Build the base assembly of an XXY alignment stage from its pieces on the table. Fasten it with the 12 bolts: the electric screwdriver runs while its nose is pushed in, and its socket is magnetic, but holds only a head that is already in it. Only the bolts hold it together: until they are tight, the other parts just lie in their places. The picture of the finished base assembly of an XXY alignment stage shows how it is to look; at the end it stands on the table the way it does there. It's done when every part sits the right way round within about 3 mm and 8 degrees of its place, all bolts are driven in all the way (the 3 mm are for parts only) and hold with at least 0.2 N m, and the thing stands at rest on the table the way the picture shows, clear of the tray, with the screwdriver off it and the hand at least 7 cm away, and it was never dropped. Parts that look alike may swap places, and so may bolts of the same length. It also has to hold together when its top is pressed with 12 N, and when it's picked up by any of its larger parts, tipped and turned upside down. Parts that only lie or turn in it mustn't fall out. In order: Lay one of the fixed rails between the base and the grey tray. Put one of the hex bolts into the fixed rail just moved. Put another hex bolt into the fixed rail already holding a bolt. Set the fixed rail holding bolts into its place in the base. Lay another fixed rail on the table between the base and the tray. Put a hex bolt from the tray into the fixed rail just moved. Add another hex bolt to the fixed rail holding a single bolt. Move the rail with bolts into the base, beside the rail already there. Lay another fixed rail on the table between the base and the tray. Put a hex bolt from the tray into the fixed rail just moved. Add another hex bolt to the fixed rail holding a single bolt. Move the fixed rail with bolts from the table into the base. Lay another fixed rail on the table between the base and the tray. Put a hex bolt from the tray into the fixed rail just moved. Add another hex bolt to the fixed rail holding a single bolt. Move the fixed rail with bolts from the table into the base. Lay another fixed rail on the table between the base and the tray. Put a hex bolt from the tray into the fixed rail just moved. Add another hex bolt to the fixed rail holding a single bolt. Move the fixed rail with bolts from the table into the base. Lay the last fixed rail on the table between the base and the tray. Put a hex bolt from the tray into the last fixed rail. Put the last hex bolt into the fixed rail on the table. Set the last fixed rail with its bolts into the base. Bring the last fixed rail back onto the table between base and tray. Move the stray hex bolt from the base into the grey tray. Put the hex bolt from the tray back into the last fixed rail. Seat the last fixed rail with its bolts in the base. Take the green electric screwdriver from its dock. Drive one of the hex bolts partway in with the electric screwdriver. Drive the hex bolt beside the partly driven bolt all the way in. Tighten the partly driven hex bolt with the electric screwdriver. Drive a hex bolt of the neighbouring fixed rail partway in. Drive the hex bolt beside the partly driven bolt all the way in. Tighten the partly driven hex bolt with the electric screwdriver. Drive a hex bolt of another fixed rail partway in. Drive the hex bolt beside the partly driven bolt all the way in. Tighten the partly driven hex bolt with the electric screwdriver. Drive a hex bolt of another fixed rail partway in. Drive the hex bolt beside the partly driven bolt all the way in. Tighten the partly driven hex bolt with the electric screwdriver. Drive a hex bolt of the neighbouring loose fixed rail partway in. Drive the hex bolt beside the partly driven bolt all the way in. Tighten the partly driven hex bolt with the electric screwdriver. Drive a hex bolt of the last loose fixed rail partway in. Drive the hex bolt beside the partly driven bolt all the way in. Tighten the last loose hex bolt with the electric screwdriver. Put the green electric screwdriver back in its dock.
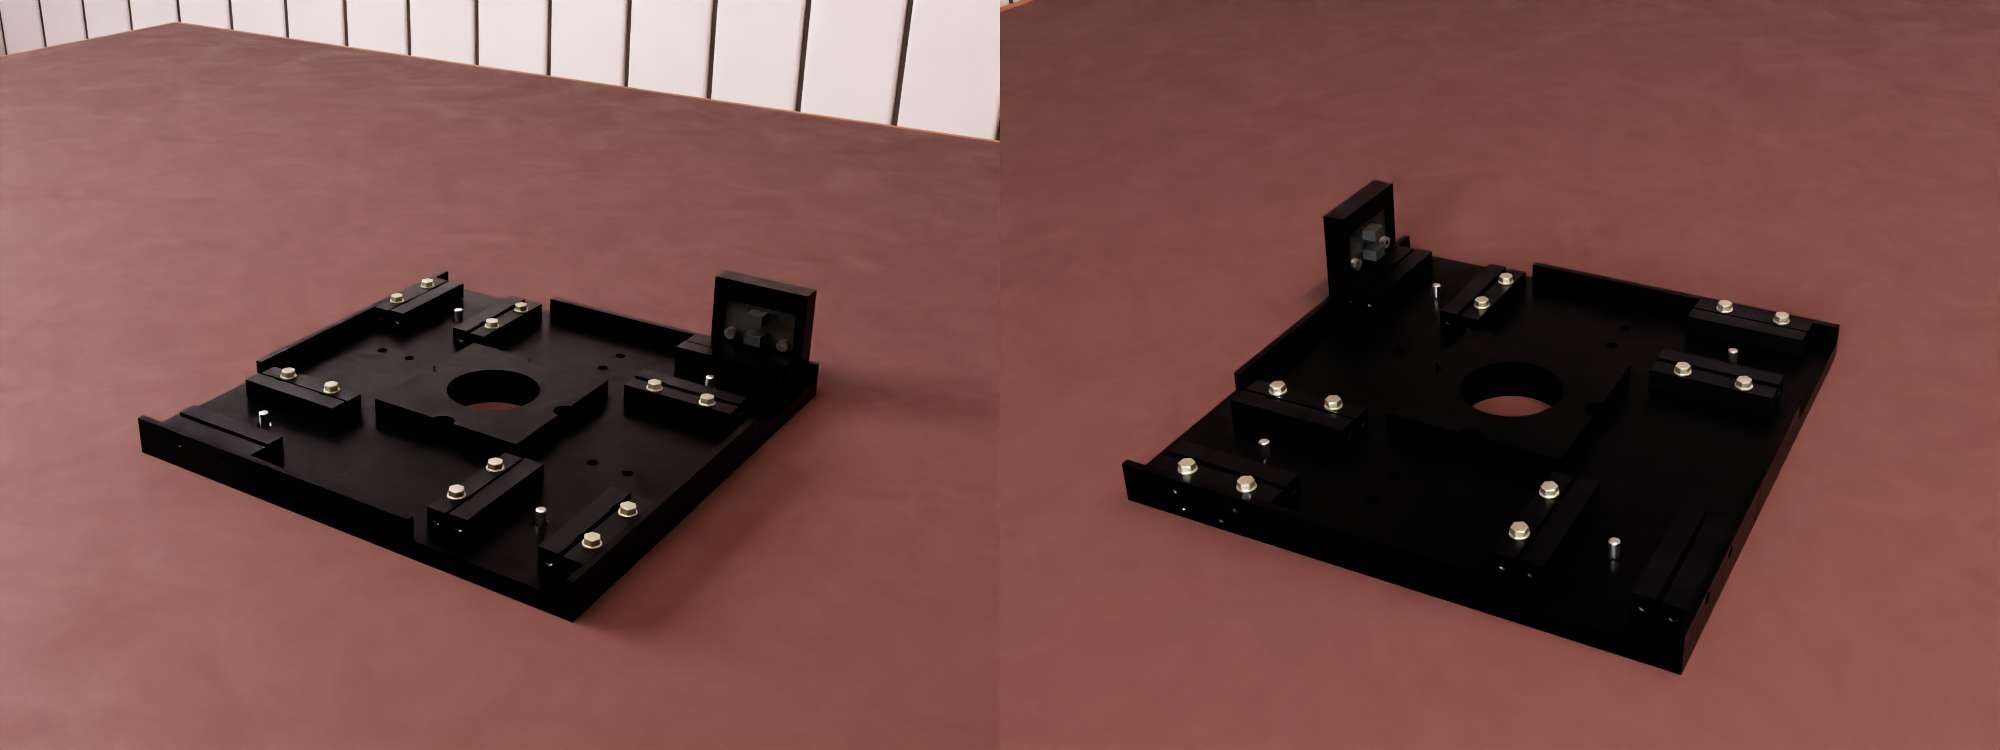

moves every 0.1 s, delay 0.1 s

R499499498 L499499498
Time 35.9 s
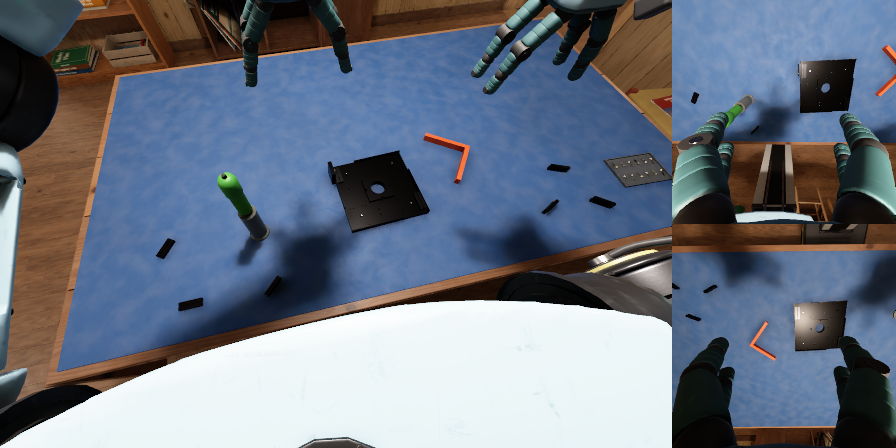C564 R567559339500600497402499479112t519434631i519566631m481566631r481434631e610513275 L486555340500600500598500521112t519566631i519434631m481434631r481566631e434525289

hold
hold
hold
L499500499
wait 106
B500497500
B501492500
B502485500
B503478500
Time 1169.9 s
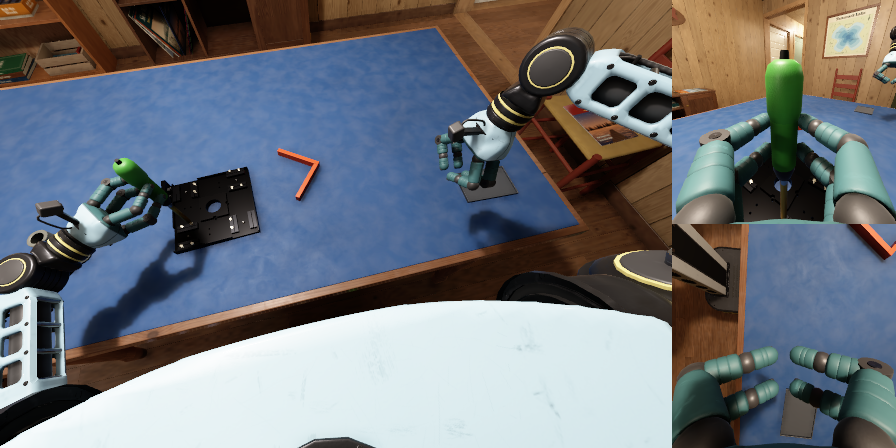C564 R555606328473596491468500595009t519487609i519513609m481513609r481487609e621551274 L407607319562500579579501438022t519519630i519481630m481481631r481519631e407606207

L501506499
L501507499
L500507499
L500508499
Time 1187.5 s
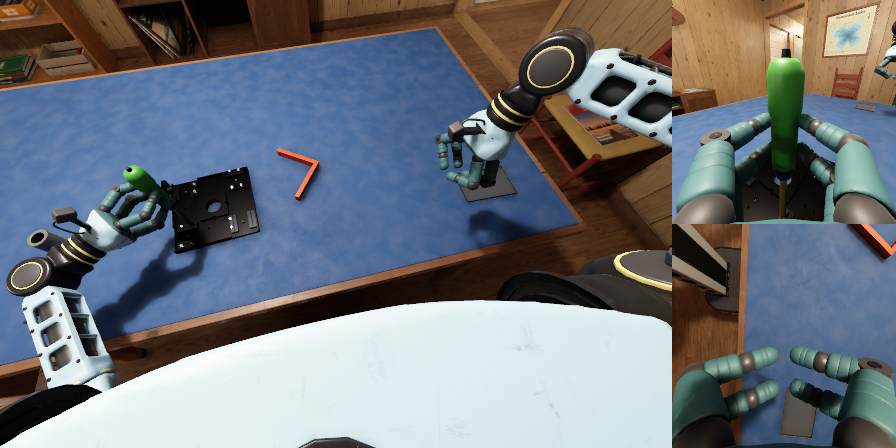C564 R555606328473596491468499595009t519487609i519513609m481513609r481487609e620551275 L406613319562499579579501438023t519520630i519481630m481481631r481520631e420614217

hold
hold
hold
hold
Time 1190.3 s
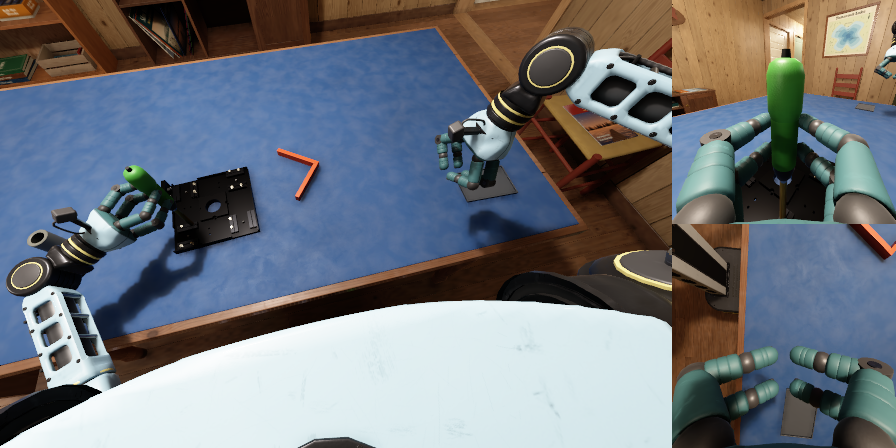C564 R555606328473596491468499595009t519487609i519513609m481513609r481487609e620551275 L406613319562499579579501438023t519520630i519481630m481481631r481520631e420614217

hold
hold
hold
hold
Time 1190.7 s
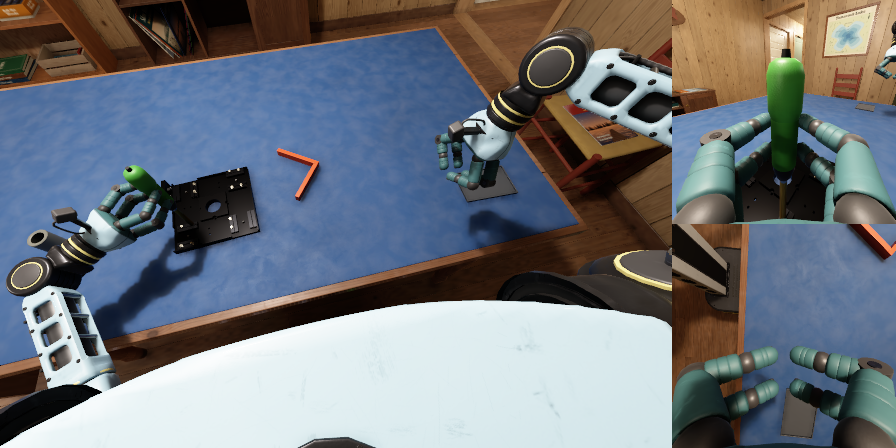C564 R555606328473596491468499595009t519487609i519513609m481513609r481487609e620551275 L406613319562499579579501438023t519520630i519481630m481481631r481520631e420614217

hold
hold
hold
hold
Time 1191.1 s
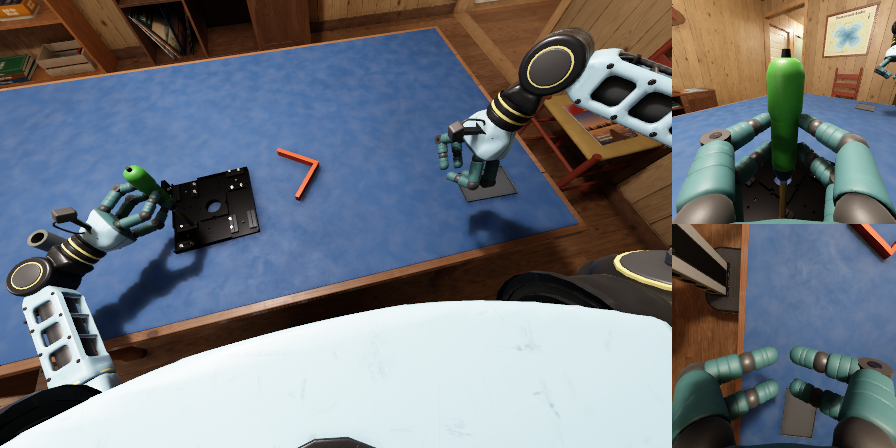C564 R555606328473596491468499595009t519487609i519513609m481513609r481487609e620551275 L406613319562499579579501438023t519520630i519481630m481481631r481520631e420614217

L499503499
L499502499
L499501499
Lt500472486
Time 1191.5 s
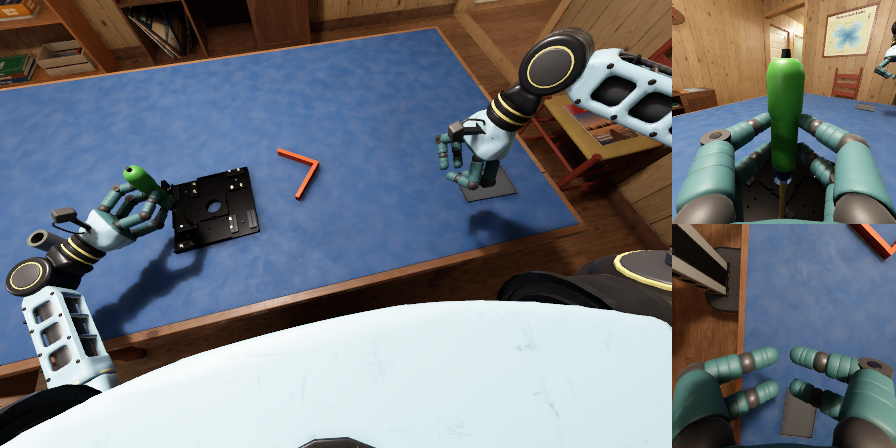C564 R555606328473596491468499595009t519487609i519513609m481513609r481487609e620551275 L406612319562500579579501438023t519520630i519481630m481481631r481520631e420614217

Li501538477
Li501538477
hold
Lm501540477
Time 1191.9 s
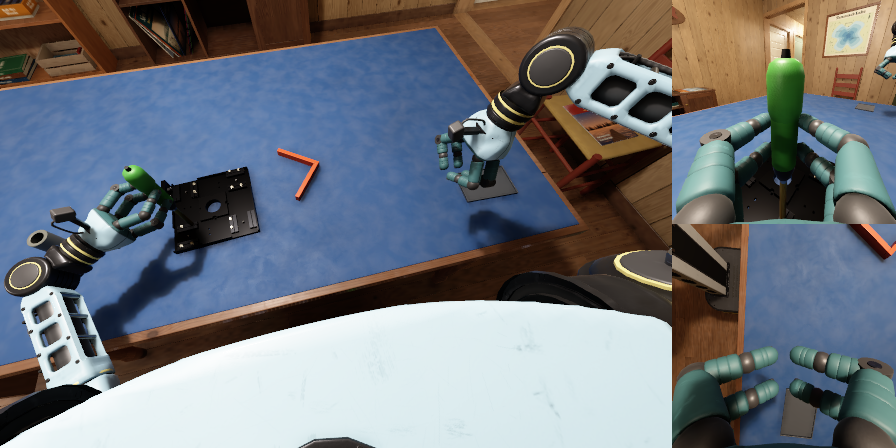C564 R555606328473596491468499595009t519487609i519513609m481513609r481487609e620551275 L407612319562500579579501438023t519520630i519481630m481481631r481520631e420614217

L500502499m501540477
Lm501540477
Li501539476m501540476
Li501539476m501540476
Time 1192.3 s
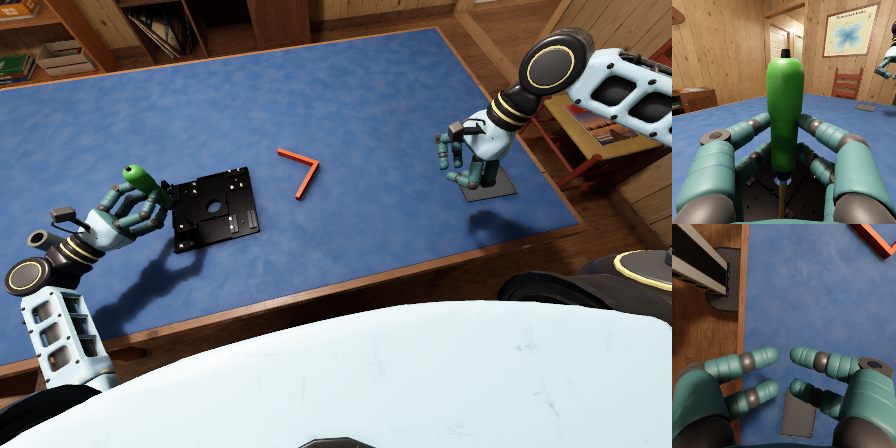C564 R555606328473596491468499595009t519487609i519513609m481513609r481487609e620551275 L407612319562500579579501438023t519520630i519481631m481481631r481519631e421614217

Li501539476m501540476
Li501539476m501540476
Li501539476m501540476
Li501539476m501540476
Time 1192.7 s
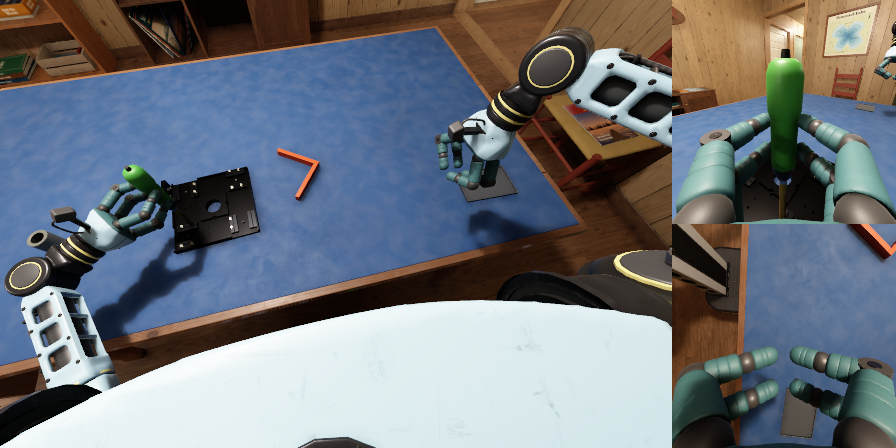C564 R555606328473596491468500595009t519487609i519513609m481513609r481487609e620551275 L407612319562500579579501438023t519520630i519481631m481481631r481519631e421614217

Li501539476m501540476
L499502499t500473487i501539476m501541476
L498503499i501541474m501542474r501459470
L498504500t500476489i501542473m501543473
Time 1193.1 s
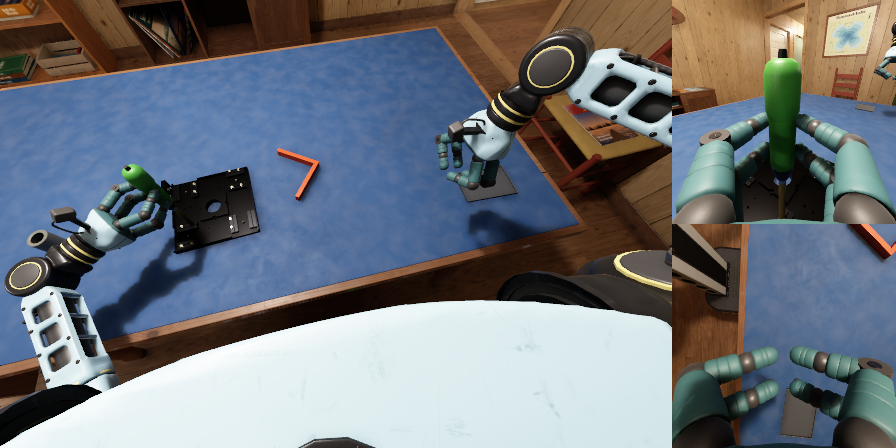C564 R555606328473596491468499595009t519487609i519513609m481513609r481487609e620551275 L407612319562500579579501438022t519517629i519479632m481479632r481517629e420614217

L498504500m501544473r501460471
L498504500m501543473r501460471
Li501543472
L498504499i501543472
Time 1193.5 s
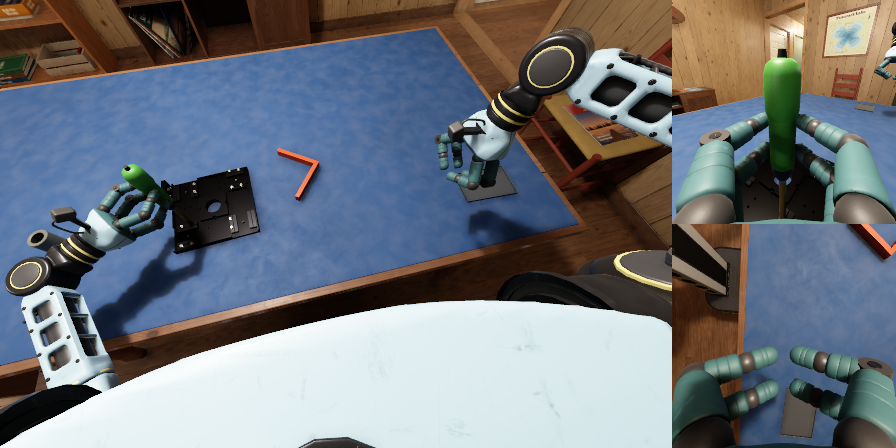C564 R555606328473596491468499595009t519487609i519513609m481513609r481487609e620551275 L406613319562500579579500438022t519517629i519479631m481479632r481518629e420614217

Lt499476489m501543472r501460471
L499505499i501542473m501543472r501460471
Li501542473m501543472r501460471
Li501543472m501543472
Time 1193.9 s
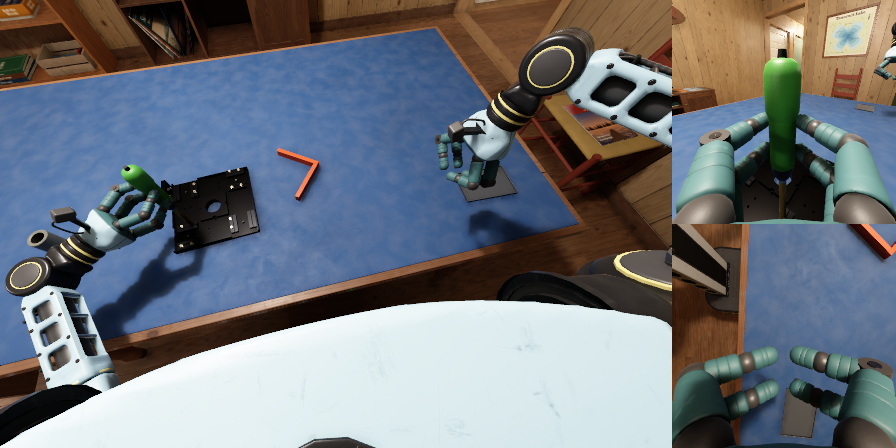C564 R555606328473596491468499595009t519487609i519513609m481513609r481487609e620551275 L406613319562499579579501438022t518517629i519479631m481479632r481518629e420614217

Li501543472m501544472r501460472
Li501543472m501544472r501460472
L498506500i501543472m501544472r501460472
Li501543472m501544472r501460472
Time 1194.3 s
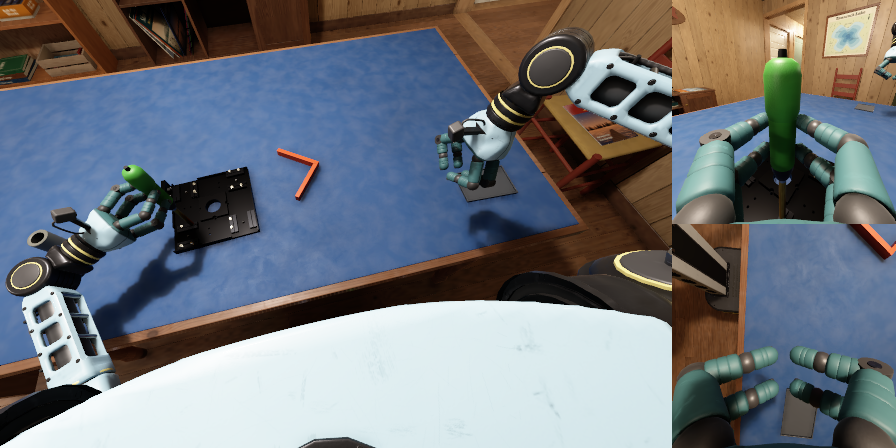C564 R555606328473596491468499595009t519487609i519513609m481513609r481487609e620551275 L406613319562499579579501438022t518518629i519479631m481479632r481518629e420614217

L498505500i501543472m501544472r501460472
Li501543472m501544472r501460472
Lm501544472
Lt500477490m501544472
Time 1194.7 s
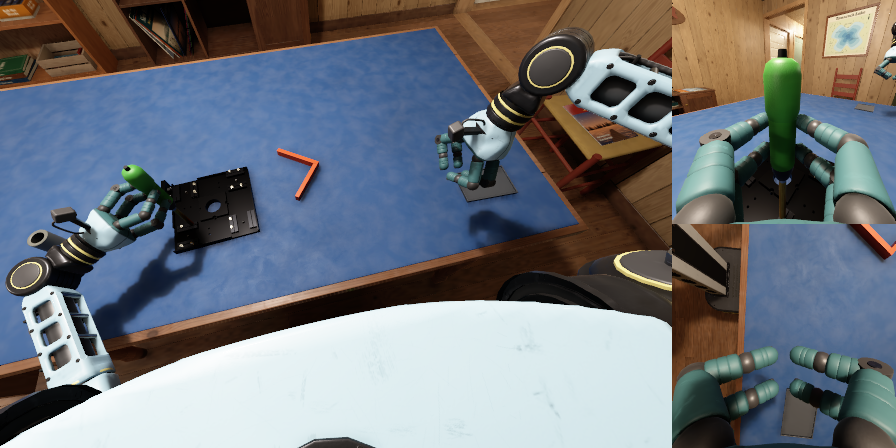C564 R555606328473596491468499595009t519487609i519513609m481513609r481487609e620551275 L406613319562499579579501438022t518518629i519479631m481479632r481518629e420614217

Lm501544472
Lm501544472
hold
Li501543471m501544471r501460473
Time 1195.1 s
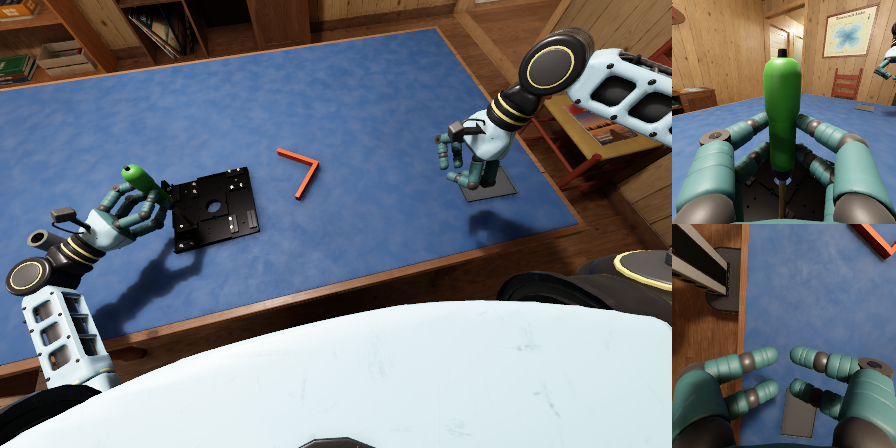C564 R555606328473596491468499595009t519487609i519513609m481513609r481487609e620551275 L406613319562499579579501438022t519518629i519479631m481479632r481518629e420614217

Li501543471m501544471r501460473
Li501543471m501544471r501460473
Li501543471m501544471r501460473
Li501543471m501544471r501460473
